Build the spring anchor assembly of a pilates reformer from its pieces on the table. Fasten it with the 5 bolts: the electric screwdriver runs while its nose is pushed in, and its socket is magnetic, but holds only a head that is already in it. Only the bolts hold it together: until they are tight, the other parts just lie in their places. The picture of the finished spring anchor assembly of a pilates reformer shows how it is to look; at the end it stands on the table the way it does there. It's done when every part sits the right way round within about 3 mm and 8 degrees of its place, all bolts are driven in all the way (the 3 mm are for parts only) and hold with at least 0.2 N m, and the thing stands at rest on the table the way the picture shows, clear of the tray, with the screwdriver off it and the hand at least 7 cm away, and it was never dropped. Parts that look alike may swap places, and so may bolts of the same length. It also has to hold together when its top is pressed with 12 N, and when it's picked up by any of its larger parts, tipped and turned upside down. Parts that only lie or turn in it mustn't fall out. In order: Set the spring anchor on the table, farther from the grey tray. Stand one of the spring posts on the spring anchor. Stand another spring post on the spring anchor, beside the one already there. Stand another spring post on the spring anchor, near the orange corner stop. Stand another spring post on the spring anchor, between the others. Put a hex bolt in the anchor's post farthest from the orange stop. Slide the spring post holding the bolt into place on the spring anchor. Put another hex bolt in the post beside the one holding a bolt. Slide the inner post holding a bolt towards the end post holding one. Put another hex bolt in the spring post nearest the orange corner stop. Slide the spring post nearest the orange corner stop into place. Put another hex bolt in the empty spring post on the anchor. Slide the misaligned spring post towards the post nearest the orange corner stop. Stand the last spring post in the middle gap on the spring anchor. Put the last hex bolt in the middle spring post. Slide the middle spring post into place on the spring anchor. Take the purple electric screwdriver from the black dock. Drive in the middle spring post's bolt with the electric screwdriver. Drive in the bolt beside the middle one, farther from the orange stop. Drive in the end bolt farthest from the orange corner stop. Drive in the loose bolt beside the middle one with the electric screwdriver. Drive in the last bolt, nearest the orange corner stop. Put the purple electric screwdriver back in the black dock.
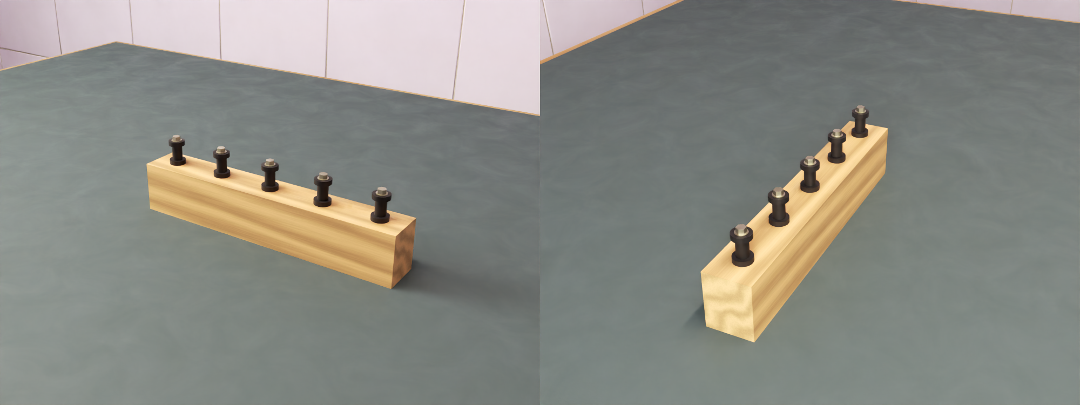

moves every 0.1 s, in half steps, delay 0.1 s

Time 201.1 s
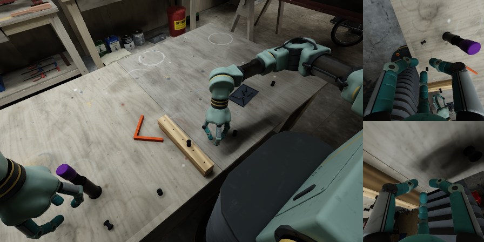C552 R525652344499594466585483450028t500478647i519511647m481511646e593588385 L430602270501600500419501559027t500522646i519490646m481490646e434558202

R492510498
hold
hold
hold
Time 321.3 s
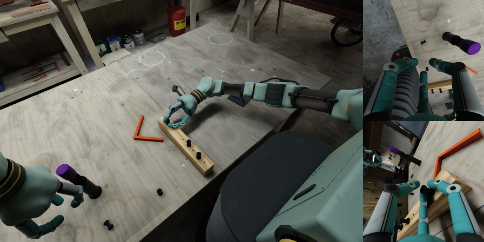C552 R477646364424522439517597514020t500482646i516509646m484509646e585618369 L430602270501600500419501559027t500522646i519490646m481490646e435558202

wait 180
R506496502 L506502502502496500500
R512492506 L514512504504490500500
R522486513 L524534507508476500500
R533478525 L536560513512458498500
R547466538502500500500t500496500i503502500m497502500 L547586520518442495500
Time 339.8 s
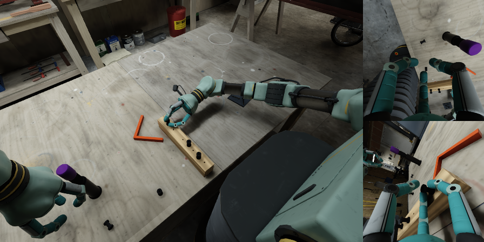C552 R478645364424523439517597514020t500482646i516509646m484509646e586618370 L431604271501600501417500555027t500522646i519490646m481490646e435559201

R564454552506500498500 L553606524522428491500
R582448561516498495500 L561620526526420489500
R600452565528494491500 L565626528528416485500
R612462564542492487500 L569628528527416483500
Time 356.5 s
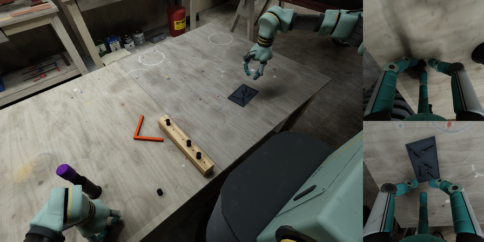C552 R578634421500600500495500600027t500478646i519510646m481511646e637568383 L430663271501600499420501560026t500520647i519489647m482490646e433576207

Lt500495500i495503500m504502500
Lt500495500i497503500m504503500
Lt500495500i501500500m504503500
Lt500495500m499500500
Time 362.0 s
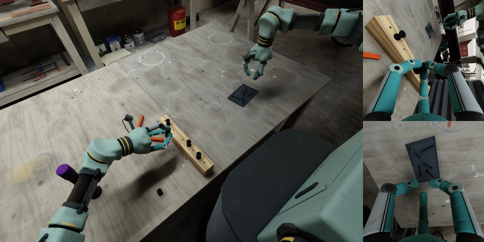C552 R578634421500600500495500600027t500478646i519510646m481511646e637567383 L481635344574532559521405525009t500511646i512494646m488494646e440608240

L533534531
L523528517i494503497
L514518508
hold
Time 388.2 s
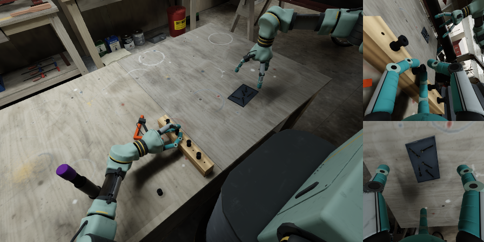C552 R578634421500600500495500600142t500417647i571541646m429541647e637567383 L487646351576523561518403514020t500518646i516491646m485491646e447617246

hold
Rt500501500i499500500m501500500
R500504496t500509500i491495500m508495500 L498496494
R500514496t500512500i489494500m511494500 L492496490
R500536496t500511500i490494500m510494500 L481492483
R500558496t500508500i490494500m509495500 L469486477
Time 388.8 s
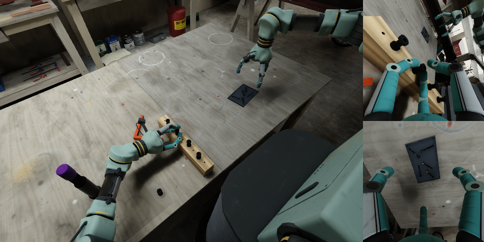C552 R578635421500600500495500600127t500428647i562535647m438536647e637567383 L487646350576523561518403514020t500518646i516491646m485491646e447617246

R500578496500502498500t500506500i490494500m510494500 L461476465i499501500m501501500
R500588498t500505500i490494500m510494500 L456464453500500502500t500496499i495503498m505503498
R500582498t500505500i490494500m510494500 L466458437496500504500t500493497i490506495m510506495
R500564496502500500500t500507500i490494500m510494500 L485460422492500508500t500490496i487507493m512507493
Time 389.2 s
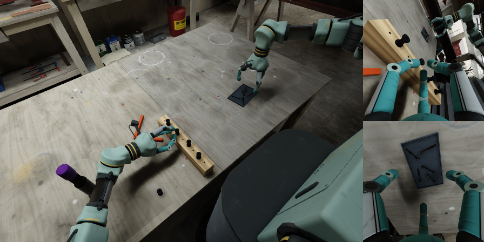C552 R578649421501600499496501600102t500437647i549528647m451528647e635574384 L480642344576524561519403515011t500515645i512493645m489493644e443614239

R500540496t500508500i490494500m510494500 L513472406488500514500m510506495
R500520494t500509499i490494496m510494497 L540488393485502519500t500495498
Rt500509499i490494492m510494493 L560502384483502523500i495503498
Rt500509499i489494488m510494489 L572512381481502523500t500496499m505502498
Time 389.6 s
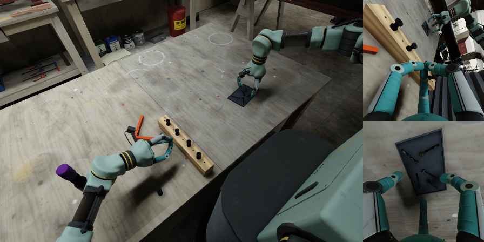C552 R578654421501600500496500600079t500446647i538522645m461522645e635576384 L482640332574533559526406520000t500509643i506497642m494497642e440608229

Rt500509500i489494489m511494488 L572514385481500523500i494503498
Rt500512494i490494493m510494492 L566514394483500521500m506503497
Rt500512491i490495497m510495496 L553508412485500517500t500496498m506503497
Rt500512488i490495499m509495499 L538506435488500512500t500505503i506496504m494496504
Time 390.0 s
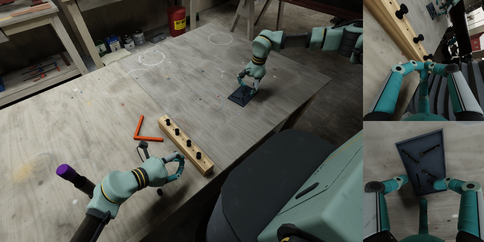C552 R578654421501600500496500600047t500461641i524513633m476514633e635576384 L493643313568549555538413530000t500509644i506497643m494497642e437599213

Rt500512491i489494500m511494500 L523502459492500508500
Rt500509495i496497500m506496500 L511500478
Rt500507498i496497500m505497500
Rt500505500i498498500m503498500
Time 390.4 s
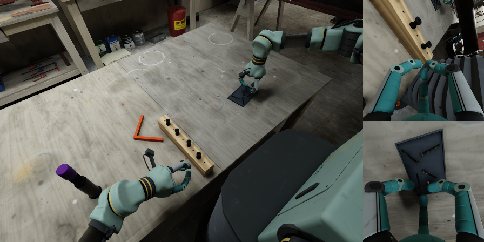C552 R578654421501600500496500600026t500473633i515509633m484509633e635576384 L496644308566553553541415533010t500514647i511494646m488494646e437596211

Rt500505500 L502498498
Rt500507500
Rt500506500i499500500
Rt500505500
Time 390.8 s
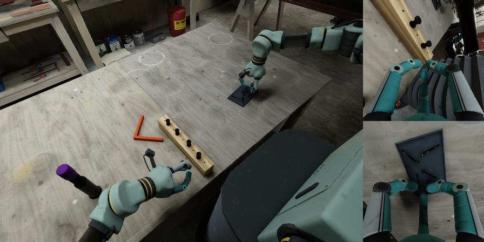C552 R578654421501600500496500600017t500481633i513507633m487508633e635576384 L496644308566553553541415533011t500514647i512494647m488494646e437596210

Rt500500499i499500499m501500499
Rt500502498i496498497m504498497
Rt500504498i493496496m506496496
Rt500506497i492495495m508495495
Ri495497497
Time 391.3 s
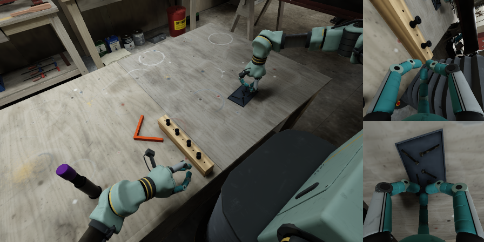C552 R578654421501600500496500600011t500484631i510506631m490506631e635576384 L496644308566553553541415533011t500514647i512494647m488494646e437596211

Rt500499502i505503503m495503503
hold
hold
hold
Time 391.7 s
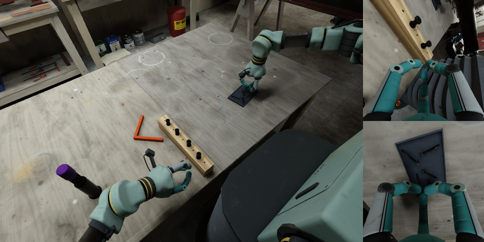C552 R578654421501600500496500600009t500486632i510506631m490506631e635576384 L496644308566553553541415533011t500514647i512494647m488494646e437596211

hold
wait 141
R498502496
R492510492
R482520487
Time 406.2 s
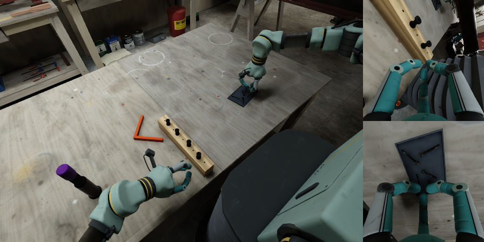C552 R578655421501600500496500600013t500485632i512507632m487507632e635576384 L496644308566553553541415533011t500514647i512494647m488494646e437596211

R473530481
R471536481
R477538483
R486534488500498500500
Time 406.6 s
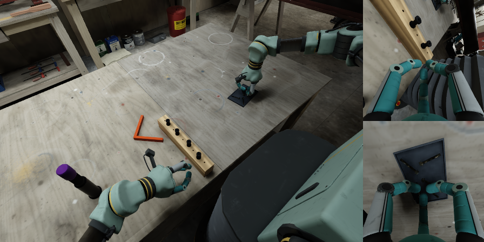C552 R574660418501600500496500600013t500485632i512507632m487507632e632579384 L496644308566553553541415533011t500514647i512494647m488494646e437596211

R492530492
R498526496
R500520496
R500514498
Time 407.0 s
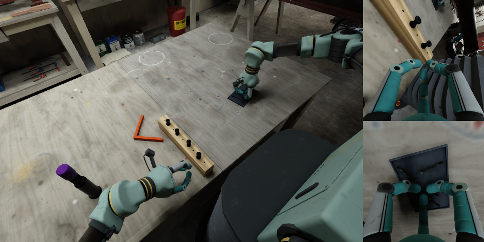C552 R572664417501600500495500600013t500485632i512507632m487507632e630581384 L496644308566553553541415533011t500514647i512494647m488494646e437596211

hold
R500502498
hold
Ri501501501
Rt500500501
hold
Rm499501501
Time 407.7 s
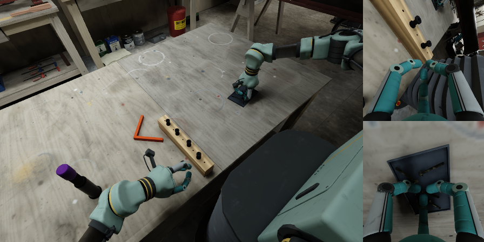C552 R572666417501600500495500600013t500485632i512507632m487507632e629582384 L496644308566553553541415533011t500514647i512494647m488494646e437596211

hold
Ri502501501
hold
hold
hold
Ri502500502m499501502
Rt500499502
hold
hold
hold
Rt500498501
hold
hold
R502504498
Rm499502501
hold
hold
Ri501501501
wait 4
Ri501502501
Rm498502501
hold
Rt500498501
hold
Rm499501501
hold
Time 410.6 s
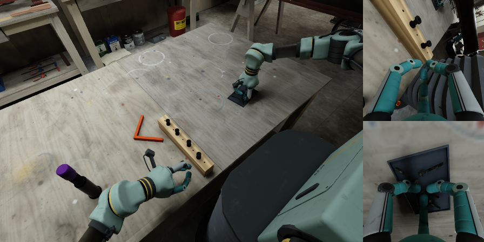C552 R572666417501600500495500600015t500485632i513508632m487508633e629582384 L496644308566553553541415533011t500514647i512494647m488494646e437596211

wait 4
Rm499500502
hold
R502504498t500504501i496498501m504498501
Rt500505500m504497500
Ri496497500m504497500
R502506498t500505500i496497500m504497500
Rt500501499i498498498m502499498
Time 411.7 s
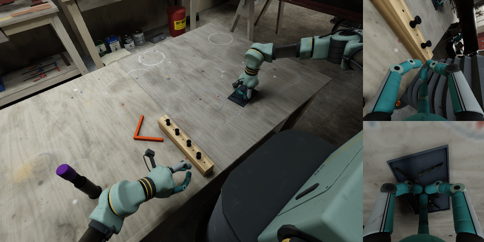C552 R572666417500600500495500600007t500489633i510506633m490506633e629582384 L496644308566553553541415533011t500514647i512494647m488494646e437596211

Rt500503497i495497496m505497496
Rt500505495i492495493m508496493
Rt500505497i493496495m507496495
hold
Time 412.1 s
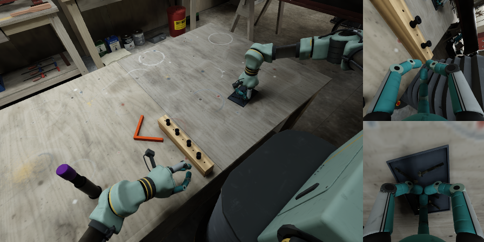C552 R572666417501600500495500600004t500489631i508505631m491505631e629583384 L496644308566553553541415533011t500514647i512494647m488494646e437596211

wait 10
Rm506495496
hold
hold
R502500498t500506497i493494495m508494495
R502496498i492494494
R502482498t500505497i493495495m507495495
R502460496i494496496m506495496
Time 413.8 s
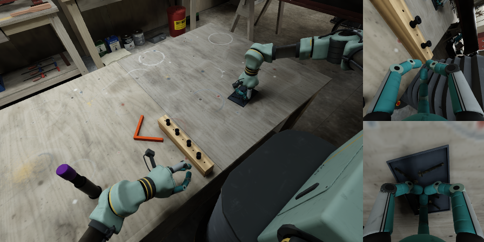C552 R572666417501600500495500600004t500489631i508505631m492505631e629582384 L496644308566553553541415533011t500514647i512494647m488494646e437596211

R498432494t500504497i496496497m504496496
R496406488498502502500t500502499i499498499m501498499
R491394478494506506500
R485398462488510512500i498498499m502498498
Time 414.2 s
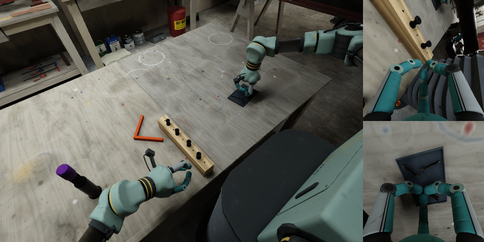C552 R572656417500600500496500600005t500489632i509505631m491505632e631579384 L496644308566553553541415533011t500514647i512494647m488494646e437596211

R472414443483518519500t500503498i497497498m503497497
R457434423475524527500
R443452406467530531500m503497498
R434466392463532535500
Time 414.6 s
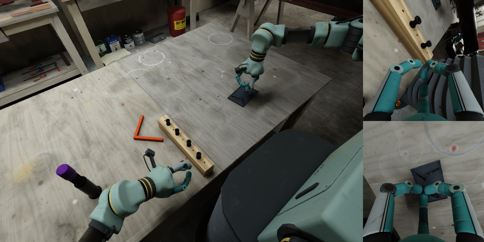C552 R567644408490599491504509599005t500489632i509505632m491505631e635574384 L496644308566553553541415533011t500514647i512494647m488494646e437596211

R428472386459532535500
R428476386457532533500
R428476388453532534500
R428476386451532532500
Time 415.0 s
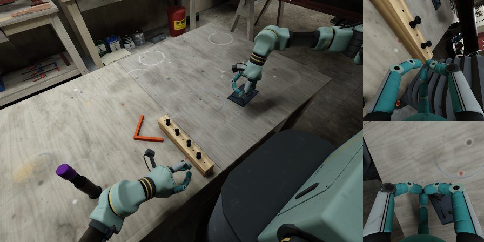C552 R555640391469592475517531594005t500489632i509505632m491505632e639577382 L496644308566553553541415533011t500514647i512494647m488494646e437596211

R426474384451530532500i498497498
R426476380449528530500
R424478379447526528500
R424480379445524528500
